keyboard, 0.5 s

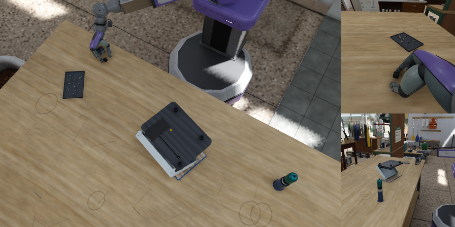R -349 1285 859, 40 82 -41, -78 6 -62, 13, tips 15 25 122, 15 71 123, 6 36 85, -9 31 78, -18 32 70. Base. Camera 1300, -2 92 39, 100 2 0

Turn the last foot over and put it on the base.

> d2 r1 s3 i13 q1 j13 x1
